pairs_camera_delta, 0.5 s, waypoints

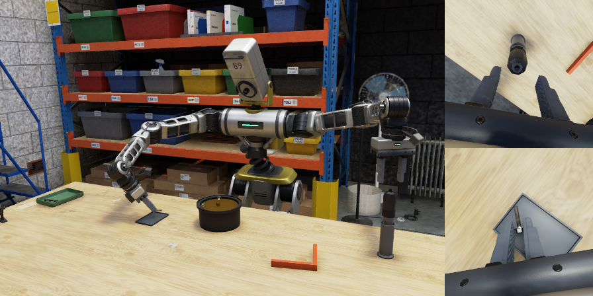R -274 235 1503, 55 73 40, 39 20 -90, 13. L 491 88 1119, 3 97 23, -100 5 -8, 50. Base. Camera 602, -3 -97 -23

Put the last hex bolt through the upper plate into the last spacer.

R: position x=+83 y=-56 z=-43 rotation rx=-12.5 ry=-24.1 rz=+12.4 grip=-13 | L: position x=-1 y=-1 z=+0 rotation rx=-0.1 ry=+0.0 rz=+0.0
